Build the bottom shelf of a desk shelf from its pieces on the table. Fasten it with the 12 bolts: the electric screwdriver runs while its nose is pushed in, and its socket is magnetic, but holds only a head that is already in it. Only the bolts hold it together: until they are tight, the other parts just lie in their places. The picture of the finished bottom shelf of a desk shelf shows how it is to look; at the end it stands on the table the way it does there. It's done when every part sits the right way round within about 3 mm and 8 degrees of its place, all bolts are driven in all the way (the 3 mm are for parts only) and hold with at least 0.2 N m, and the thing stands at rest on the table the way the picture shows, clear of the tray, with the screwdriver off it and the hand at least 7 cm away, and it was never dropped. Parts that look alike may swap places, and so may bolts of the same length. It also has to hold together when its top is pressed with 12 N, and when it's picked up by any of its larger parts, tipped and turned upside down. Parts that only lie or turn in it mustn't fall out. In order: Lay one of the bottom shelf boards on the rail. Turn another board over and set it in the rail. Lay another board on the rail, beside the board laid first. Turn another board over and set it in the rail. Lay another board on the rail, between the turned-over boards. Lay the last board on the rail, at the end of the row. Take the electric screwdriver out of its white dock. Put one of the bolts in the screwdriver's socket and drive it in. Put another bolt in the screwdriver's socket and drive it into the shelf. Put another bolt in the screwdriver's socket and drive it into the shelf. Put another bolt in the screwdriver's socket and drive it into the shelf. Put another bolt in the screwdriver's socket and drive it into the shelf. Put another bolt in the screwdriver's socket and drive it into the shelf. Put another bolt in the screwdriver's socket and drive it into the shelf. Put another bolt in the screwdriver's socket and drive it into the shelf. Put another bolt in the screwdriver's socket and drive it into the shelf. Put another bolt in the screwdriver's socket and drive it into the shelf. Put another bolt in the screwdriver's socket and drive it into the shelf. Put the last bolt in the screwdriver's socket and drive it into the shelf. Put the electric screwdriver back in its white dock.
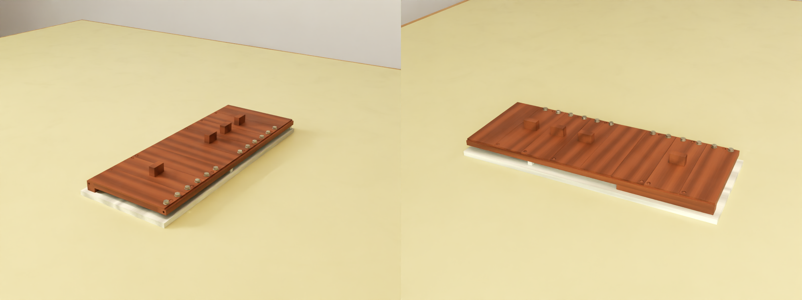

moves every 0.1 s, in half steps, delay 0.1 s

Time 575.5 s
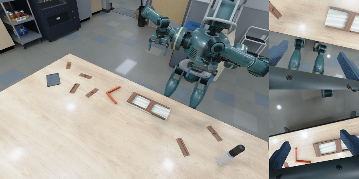C546 R556639482500600500586500450110e538593555 L605632403500600499414500550110e676600400

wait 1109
B500499500
B501497500
B502494500
B503492500
B504489500
B505487500
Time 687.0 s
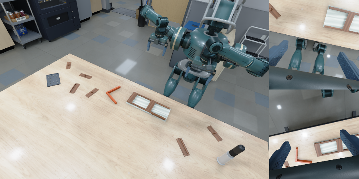C546 R553639483499600500586500450110e534593555 L602632404500600499414500551110e672600401

B506485500
B507484500
B507481500
B508479500
B508477500
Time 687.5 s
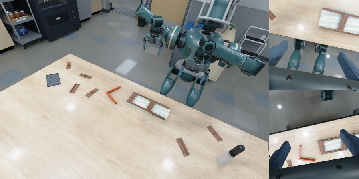C546 R544639484499600500586501450110e524593557 L592632405500600500414500550110e662600402

B509475500
B510473500
B511472500
B512470500
B512469500
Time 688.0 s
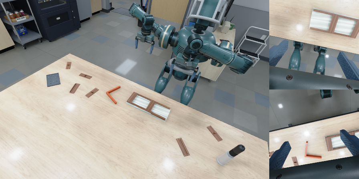C546 R530639487499600500586500450110e512593559 L579632408500600499414500550110e650600404

B512467500
B513465500
B514464500
B514464500
B514463500
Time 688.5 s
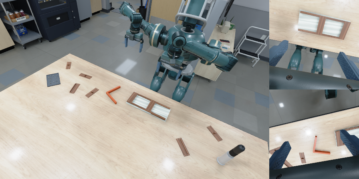C546 R511639490500600500586500450110e492593562 L559632411500600499414500550110e630600407

B514462500
B514461500
B515460500
B515460500
B515460500
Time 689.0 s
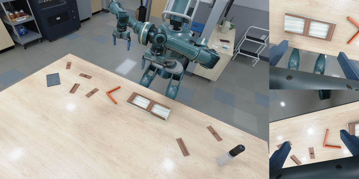C546 R487639494499600500586500450110e466593567 L535632415500600499414500551110e604600412

B515460500
B515460500
B515460500
B515460500
B515461500
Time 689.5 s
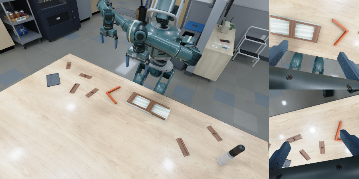C546 R463639498500600500586500450110e442593570 L512632419500600499414500550110e580600416

B515462500
B515462500
B514462500
B513463500
B513465500
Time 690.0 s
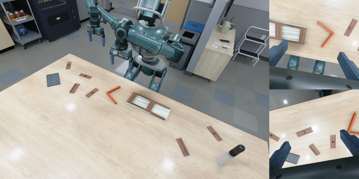C546 R441639502500600500586500450110e421593574 L489632422500600499414500550110e559600419

B513466500
B512468500
B512469500
B511470500
B511472500
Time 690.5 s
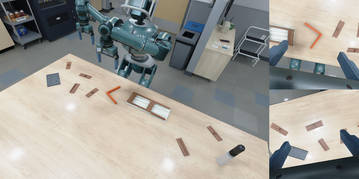C546 R422639505500600500586500450110e402593577 L471632426500600499414500551110e540600422

B510473500
B509476500
B508478500
B508480500
B507481500
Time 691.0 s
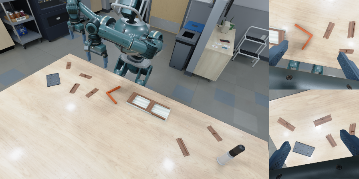C546 R408639507500600500586500450110e388593579 L456632428500600499414500550110e526600425

B506483500
B505486500
B505488500
B504490500
B503492500
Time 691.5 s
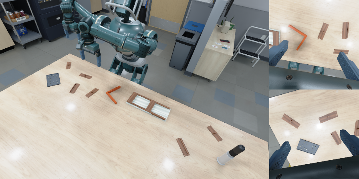C546 R400639508499600500586500450110e380593581 L448632429500600499414500550110e518600426

B502495500
hold
hold
hold
hold
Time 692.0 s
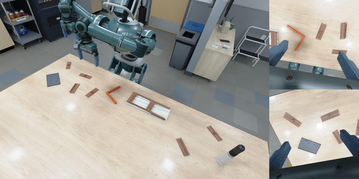C546 R398639509500600500586500450110e379593581 L446632430500600499414500550110e517600426

hold
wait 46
L498504502500498500460
L498514504500492500460e502498500
L496530506500482500460e506494500
L494548510500468500460
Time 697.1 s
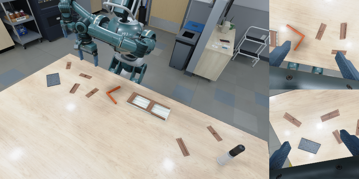C546 R398639509500600500586500450110e379593581 L446634430500600499412500547091e518600426

L492566514500458500460
L490582514500452500460
L490588514500446500460e498526492
L490590516500444500465
L490588518500444502500
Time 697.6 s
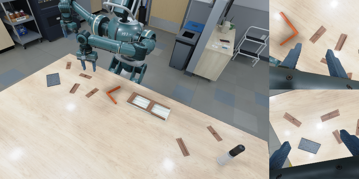C546 R398639509500600500586500450110e379593581 L443654434500600499400500505046e517607424

L488588520500446502500
L488588520500444500500e484546496
L488588520500444500500
L490590518500444500500
L492590516500446502500
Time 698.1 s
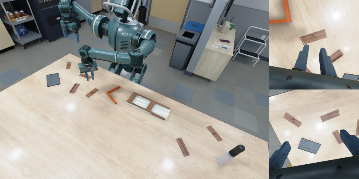C546 R398639509500600500586500450110e379593581 L440679439500600500411500454024e512618423

L490588516500446502500
L490586518500448500500
L492572516500460500500
L496550508500480500500
L498528502
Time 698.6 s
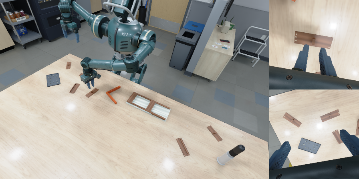C546 R398639509500600500586500450110e379593581 L438701444501600500439500421024e508629425

L500512500
L500502500500500502500
hold
hold
hold
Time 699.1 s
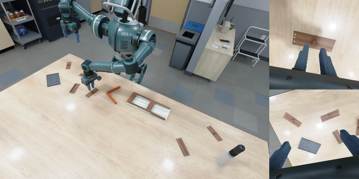C546 R398639509500600500586500450110e379593581 L438703444500600500440500420024e508630425

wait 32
L500506500
L502516500
L502528500
L500534500
L500534500
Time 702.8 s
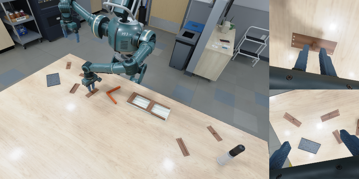C546 R398639509499600500586500450110e379593581 L438709444500600500440500420024e508632425

L500526500
L500518500
L500510500
hold
hold
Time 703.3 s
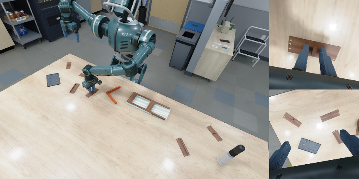C546 R398639509500600500586500450110e379593581 L438713444500600500440500420024e507635425

L500500500500500500476
hold
hold
hold
hold
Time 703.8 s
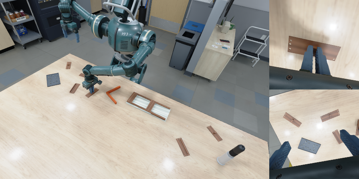C546 R398639509500600500586500450110e379593581 L438713444500600500440500420007e507635425

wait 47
L500496500
L500488500
L504478498
L512464496
L530456492500498498500
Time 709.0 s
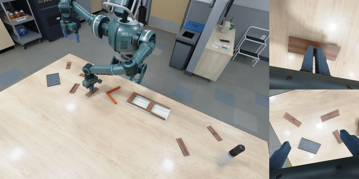C546 R398639509500600500586500450110e379593581 L439708444500600500440500420007e509632424

L560462487
L584474481498496498500
L594478477498496496500
L594480475500496496500e586472481
L594480475
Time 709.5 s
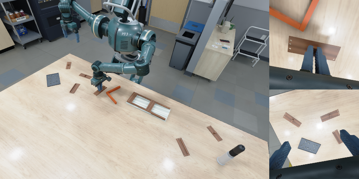C546 R398639509500600500586500450110e379593581 L460700438501600499442500418007e529625418

L596482477500496498500
L598486477498496496500
L596488475498496496500
L596492475
L596494477500496496500
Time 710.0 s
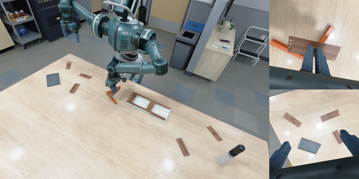C546 R398639509500600500586500450110e379592581 L487696432503600498445500417007e556622419

L598494477498496496500
L600494477498496498500
L598498479498496498500
L596502477498496496500
L596504475
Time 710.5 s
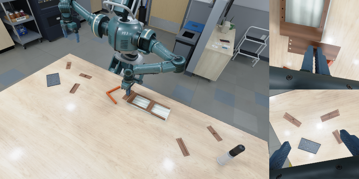C546 R398639509500600500586500450110e379592581 L514695426505600496448499414007e584623430

L594506477500498498500
L596506477498496496500
L594508479498496496500
L580514481
L562520485500498498500e535518546
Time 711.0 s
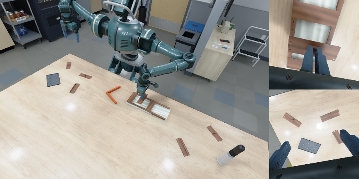C546 R398639509500600500586500450110e379592581 L538698420507600496450500413007e603627448

L536526492
L514528498
L504522498498498500500
L500514498
L500506500
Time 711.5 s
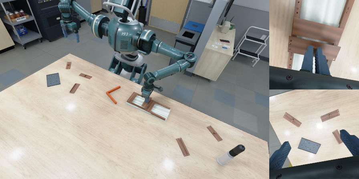C546 R398639509499600500586500450110e379593581 L543704419508600495452499413007e605629451

hold
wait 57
L500502498
L498504498
L498510498
L500512500
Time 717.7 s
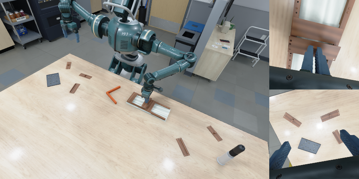C546 R398639509499600500586500450110e379593581 L543704419508600495452499413007e605629450

L502512500502500500500
L500510500
L498508502
L500506502
L500504502500500502500
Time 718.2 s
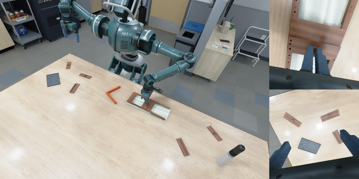C546 R398639509500600500586500450110e379593581 L543707419508600496451500413007e604629449

L500502502502500502500
L500502502504500504500
L500502500504500506500
L500502500504500508500
L500502500504500506500
